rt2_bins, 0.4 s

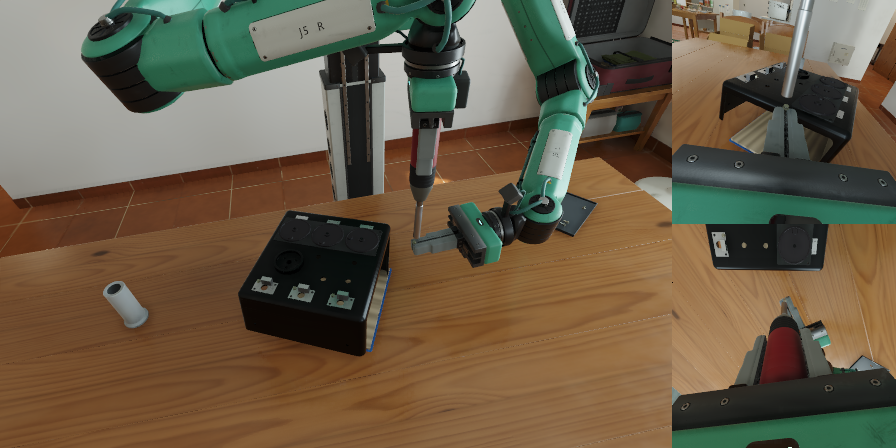R 542 -23 337, 0 0 -100, -97 26 0, 36. L 541 -14 154, 0 -100 -9, -100 0 0, 2. Camera 963 -194 624, -74 7 -67, 16 98 -8

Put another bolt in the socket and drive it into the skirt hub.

0 127 127 120 128 128 128 254 128 128 128 128 128 128 254
